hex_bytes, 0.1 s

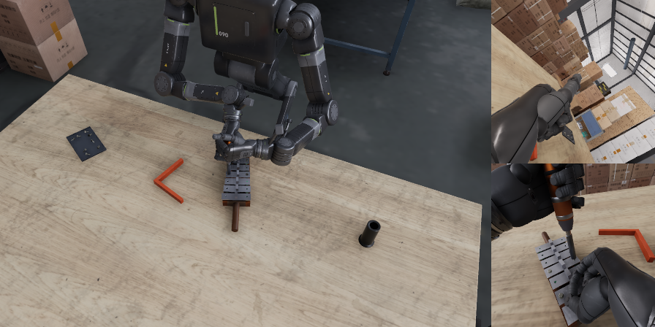R -11 1035 869, 46 74 -49, -73 -1 -69, 0, tips 18 39 105, 19 50 107, 7 45 64, -10 42 58, -22 41 52. L -91 861 835, -78 -16 61, 61 4 79, 0, tips 66 -94 79, 22 -35 68, 5 -30 62, -11 -30 62, -30 -50 74. Base. Camera 1083, 1 77 64, 100 -1 0

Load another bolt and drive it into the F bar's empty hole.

800800800800800800FFF8008008008008008008008008008008008008008008007FC81A8168167F5812FFF800800800800800800800800800800800800800800800800800800
